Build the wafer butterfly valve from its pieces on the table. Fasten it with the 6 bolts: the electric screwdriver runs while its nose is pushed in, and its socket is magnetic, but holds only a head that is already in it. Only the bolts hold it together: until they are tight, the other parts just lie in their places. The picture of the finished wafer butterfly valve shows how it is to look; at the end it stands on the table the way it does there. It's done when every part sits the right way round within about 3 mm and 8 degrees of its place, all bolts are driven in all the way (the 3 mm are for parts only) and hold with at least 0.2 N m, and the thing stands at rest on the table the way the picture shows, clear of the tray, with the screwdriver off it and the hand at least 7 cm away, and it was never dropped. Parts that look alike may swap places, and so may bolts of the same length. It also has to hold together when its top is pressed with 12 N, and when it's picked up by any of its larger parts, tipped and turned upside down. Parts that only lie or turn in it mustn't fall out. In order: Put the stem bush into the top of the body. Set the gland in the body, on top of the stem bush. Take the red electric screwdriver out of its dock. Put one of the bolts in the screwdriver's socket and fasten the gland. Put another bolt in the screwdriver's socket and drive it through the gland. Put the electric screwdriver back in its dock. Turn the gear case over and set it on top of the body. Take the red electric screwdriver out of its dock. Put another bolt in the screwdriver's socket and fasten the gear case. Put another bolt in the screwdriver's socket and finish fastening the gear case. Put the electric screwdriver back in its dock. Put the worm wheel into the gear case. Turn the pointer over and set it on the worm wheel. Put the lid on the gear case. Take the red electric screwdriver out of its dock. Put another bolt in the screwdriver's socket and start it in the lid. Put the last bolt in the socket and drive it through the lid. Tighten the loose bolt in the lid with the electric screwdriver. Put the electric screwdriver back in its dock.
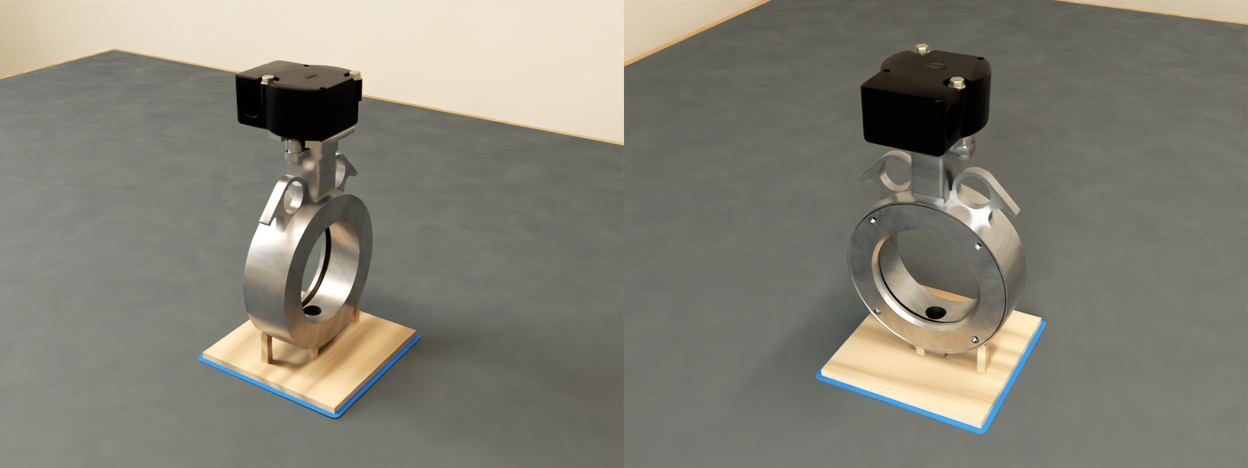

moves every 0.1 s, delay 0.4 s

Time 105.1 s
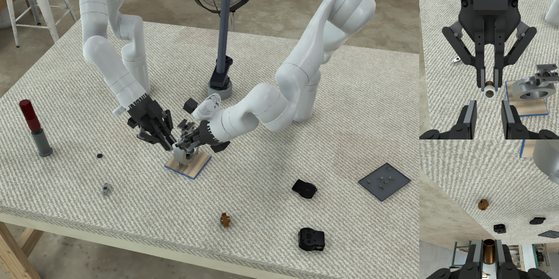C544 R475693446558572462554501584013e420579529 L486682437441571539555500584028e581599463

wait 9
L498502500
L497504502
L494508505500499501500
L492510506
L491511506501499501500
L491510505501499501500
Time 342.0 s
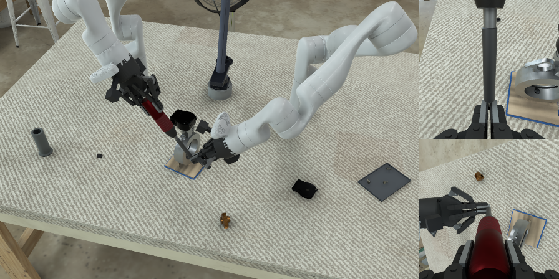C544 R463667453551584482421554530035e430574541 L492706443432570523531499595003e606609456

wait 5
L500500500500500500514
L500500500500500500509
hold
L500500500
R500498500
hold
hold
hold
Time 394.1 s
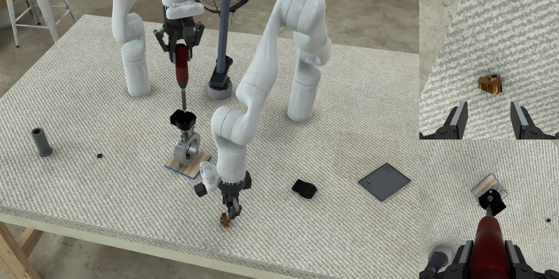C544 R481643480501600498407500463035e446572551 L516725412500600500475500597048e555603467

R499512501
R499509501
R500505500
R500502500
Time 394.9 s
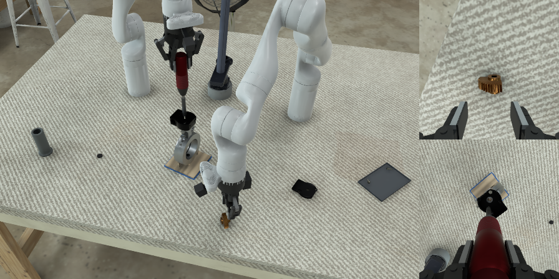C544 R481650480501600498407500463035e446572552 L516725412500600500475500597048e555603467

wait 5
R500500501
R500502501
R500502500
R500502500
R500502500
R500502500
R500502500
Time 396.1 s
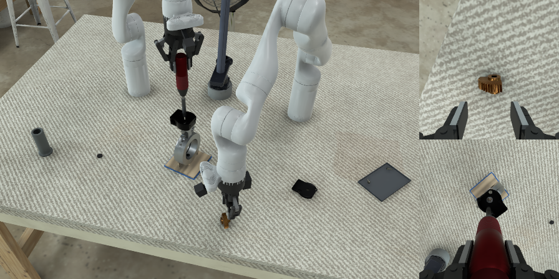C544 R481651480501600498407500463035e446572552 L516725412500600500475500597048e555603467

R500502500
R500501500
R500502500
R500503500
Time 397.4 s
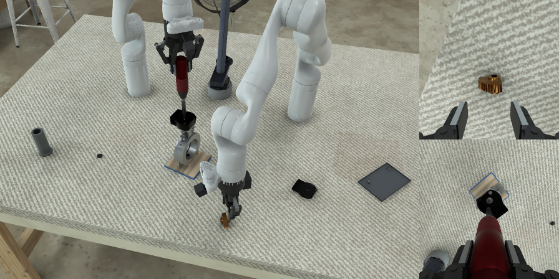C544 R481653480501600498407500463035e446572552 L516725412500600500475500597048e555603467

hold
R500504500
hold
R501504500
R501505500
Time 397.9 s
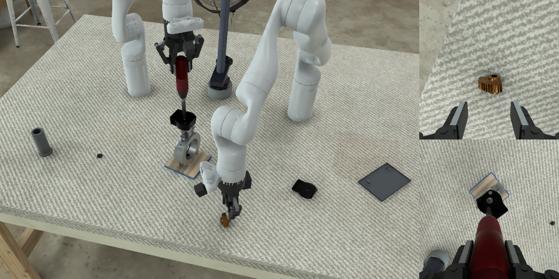C544 R481653480501600498407500463035e445572551 L516725412500600500475500597048e555603467

hold
R500505500
R500505500500500500500
R500505500
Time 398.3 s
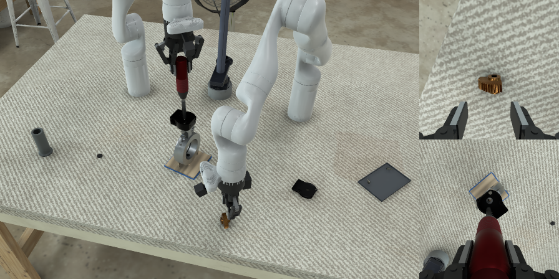C544 R481653480500600498407500463035e445572551 L516725412500600500475500597048e555603467

R500505500
R500506500
hold
hold
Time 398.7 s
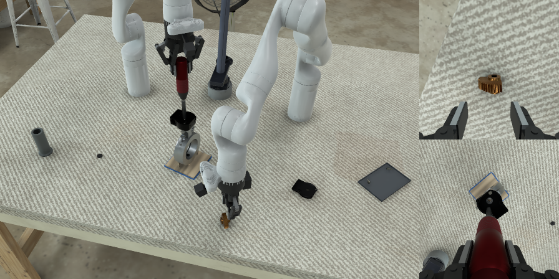C544 R481654480500600498407500463035e445572551 L516725412500600500475500597048e555603467

hold
R500505500
R500506500
hold
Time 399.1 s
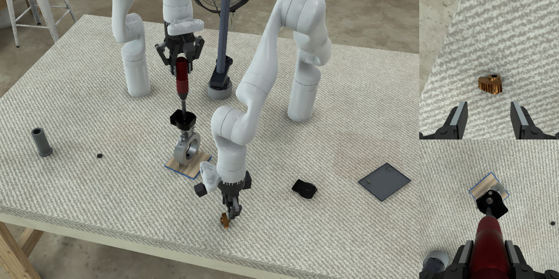C544 R481654480500600498407500463035e445572551 L516725412500600500475500597048e555603467

hold
hold
hold
R500506500
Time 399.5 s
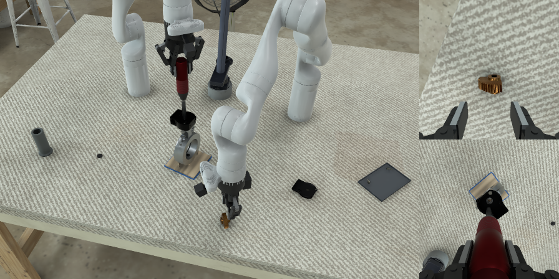C544 R481654480500600498407500463035e445572551 L516725412500600500475500597048e555603467

hold
R500505500
hold
R500505500
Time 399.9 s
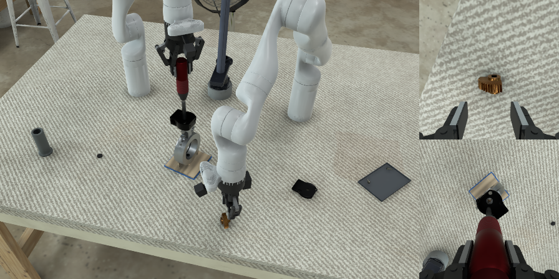C544 R481654480500600498407500463035e445572551 L516725412500600500475500597048e555603467

R500506500
hold
hold
hold
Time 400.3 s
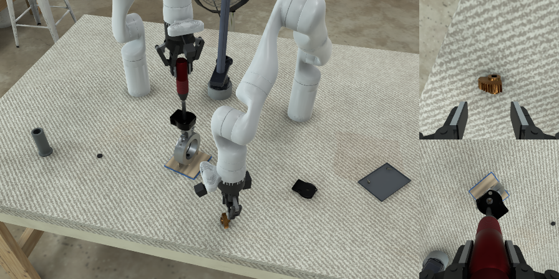C544 R481654480500600498407500463035e445572551 L516725412500600500475500597048e555603467

hold
R500505500
hold
R500506500
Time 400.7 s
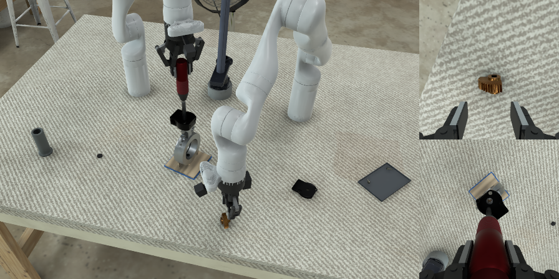C544 R481655480500600498407500463035e445572551 L516725412500600500475500597048e555603467

hold
hold
hold
hold
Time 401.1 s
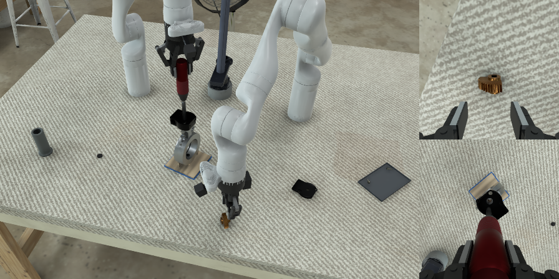C544 R481655480500600498407500463035e445572551 L516725412500600500475500597048e555603467

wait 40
R500505500
hold
R500502500
R500498500
R500494500
R500490500
R499484501
R499480500
R498482500
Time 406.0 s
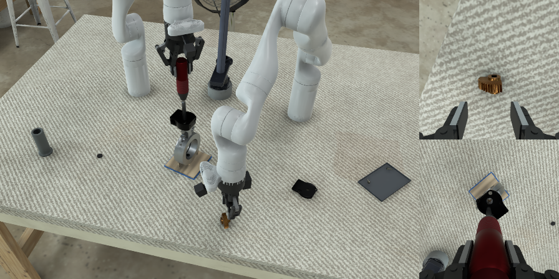C544 R481654480500600498407499463035e445572551 L516725412500600500475500597048e555603467

R495483500
R486486500500501500500
R473492501500502500500
R462498501500502500500
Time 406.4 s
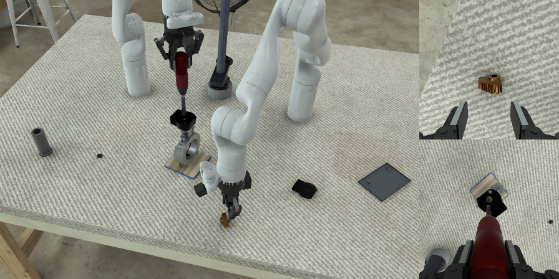C544 R481648480501600498407500463035e445572551 L516725412500600500475500597048e555603467

R454504502500503500500
R450506502500503500500
R449507503500503500500
R449507503500503500500
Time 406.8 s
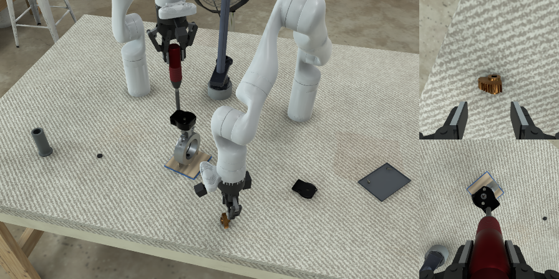C544 R473643481500600498406500465035e440571554 L516725412500600500475500597048e555603467

R448506502500503501500
R448506502500503501500
R449506503501504500500
R449506503500504500500
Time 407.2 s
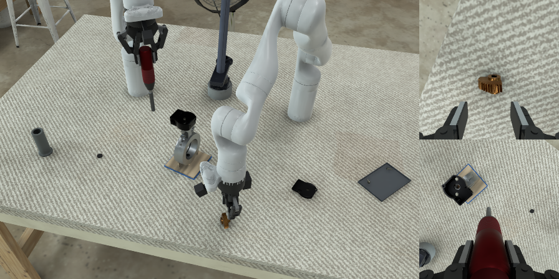C544 R452647482501600498405500469035e434569560 L516725412500600500475500597048e555603467

R448507503500503500500
R448508503500503501500
R449508503500503501500
R450507502500503500500
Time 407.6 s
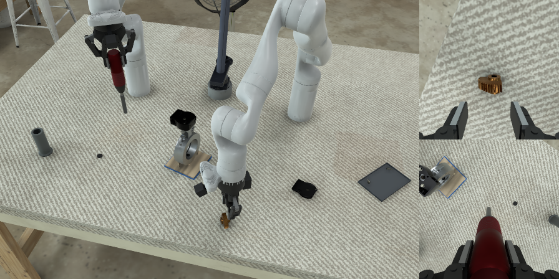C544 R429650483500600498404500474035e431568562 L516725412500600500475500597048e555603467

R449507503500503500500
R448507503500504501500
R448507503500504501500
R449506502500503500500e494505478
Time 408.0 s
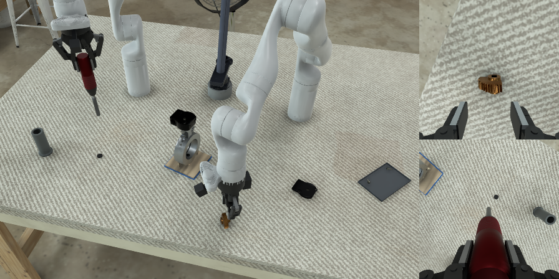C544 R407654484500600498403500478035e428569560 L516725412500600500475500597048e555603467

R452506502500503500500
R454506502500503501500
R453508503500503501500
R457510502
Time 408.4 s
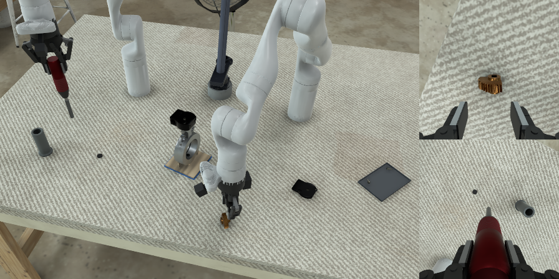C544 R385657485500600498401500483035e425570552 L516725412500600500475500597048e555603467

R465512502500502500500
R478513500499502501500
R489514501
R497511500
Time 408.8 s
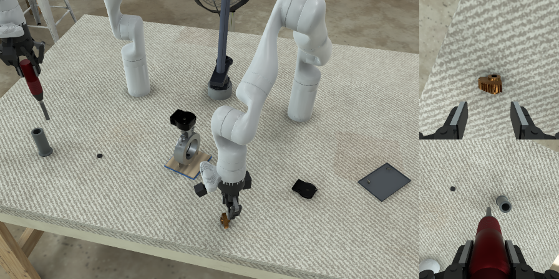C544 R365661486500600499401500487035e419573542 L516725412500600500475500597048e555603467

R500506499
hold
hold
R500499500
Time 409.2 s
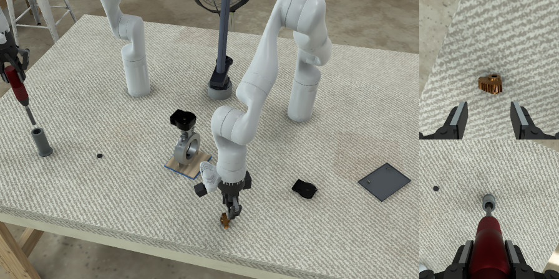C544 R357667487499600498401499489035e416575539 L516725412500600500475500597048e555603467

hold
hold
hold
hold
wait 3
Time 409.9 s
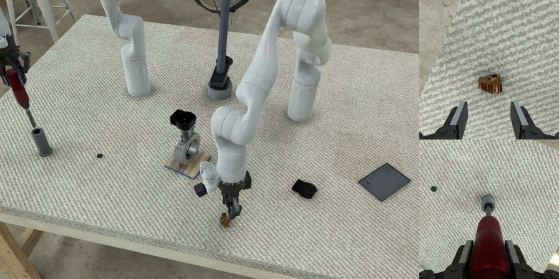C544 R357668486499600498401499489035e416575539 L516725412500600500475500597048e555603467

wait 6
R500502500
R500505500
R501512499500500499500
R500517499
R500524500
R499527501
R500530500
R500530500
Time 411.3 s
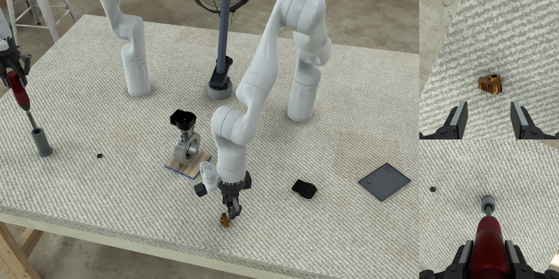C544 R357672486500600498401500489035e416576537 L516725412500600500475500597048e555603467

R501528500
R501526501
R500519500e499505490
R500512500
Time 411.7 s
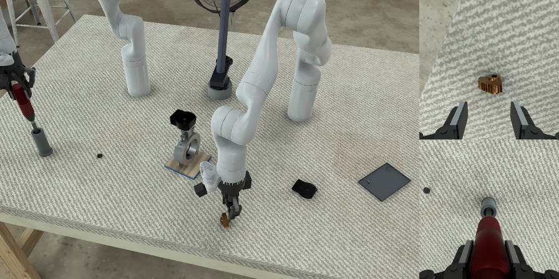C544 R356683486500600498401500489035e414577535 L516725412500600500475500597048e555603467

R500506500
R501504500
hold
hold
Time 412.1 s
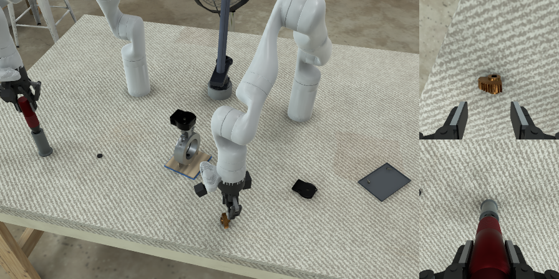C544 R357695486500600498401500489035e413579530 L516725412500600500475500597048e555603467

hold
hold
hold
R500500499500500499515
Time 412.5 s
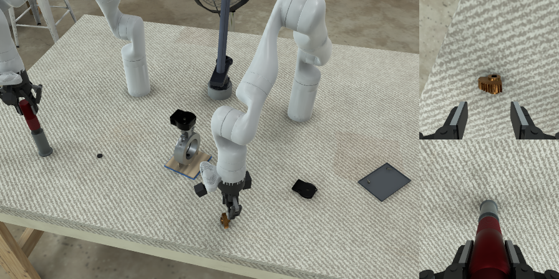C544 R357696486500600498401499489035e413579530 L516725412500600500475500597048e555603467

hold
R500500500499500500500
hold
hold
hold
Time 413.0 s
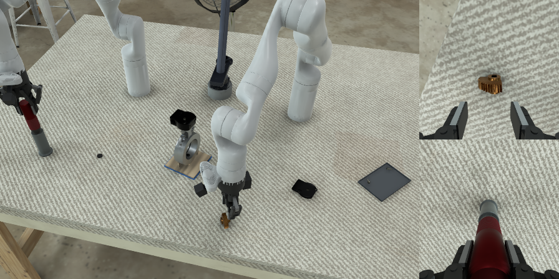C544 R357696486500600499401500489039e413580529 L516725412500600500475500597048e555603467

R500500500
hold
hold
hold
hold
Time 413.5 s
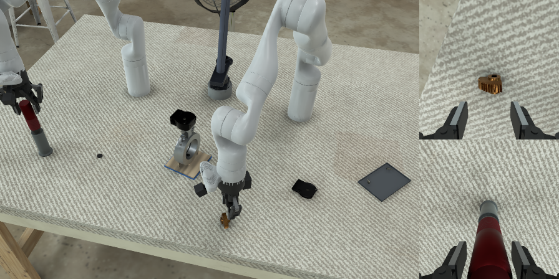C544 R357696486500600498401500489050e413579530 L516725412500600500475500597048e555603467

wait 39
L500501500
L500504500500500499500
L500510501
L500516501
L500519500
L500518500
L500516500
L499515499
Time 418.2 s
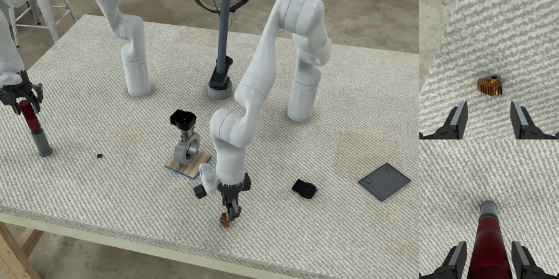C544 R357696486500600498401500489050e413579530 L516729413501600500475500597048e554605466

L500516501
L500513501
L500508500
L500505500
